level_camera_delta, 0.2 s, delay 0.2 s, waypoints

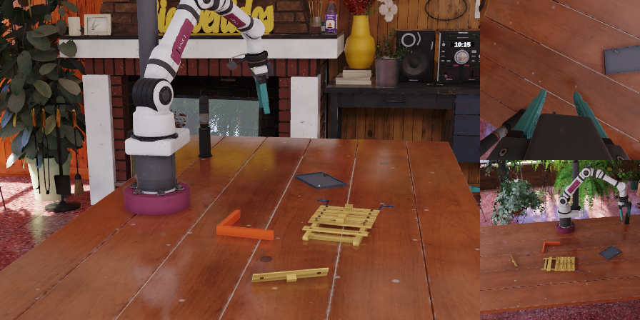R 72 321 2099, 14 97 18, 18 15 -97, 55. Camera 514, 0 23 97, 100 1 0

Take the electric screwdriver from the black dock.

R429476574499436490500
